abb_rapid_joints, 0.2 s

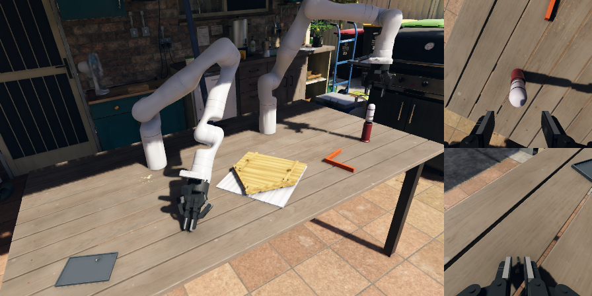R joints 54 60 48 123 -43 -3 -34, 543 -352 26, 45 -51 -73, -75 -66 0, 14. L joints -15 33 42 79 -21 77 117, 451 651 256, 0 0 -100, -87 -50 0, 56. Camera 1196 -535 641, -80 39 -46, 47 88 -7
T_ROB_R: MoveAbsJ [54.1,59.6,47.8,122.5,-43.3,-3.2,-34.3], vmax, fine, tool0;
T_ROB_R: g_MoveTo 14.4;
T_ROB_L: MoveAbsJ [-14.9,32.7,42.0,78.5,-21.3,76.9,117.3], vmax, fine, tool0;
T_ROB_L: g_MoveTo 56.2;

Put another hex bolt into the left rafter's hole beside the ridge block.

T_ROB_R: g_MoveTo 6.4;
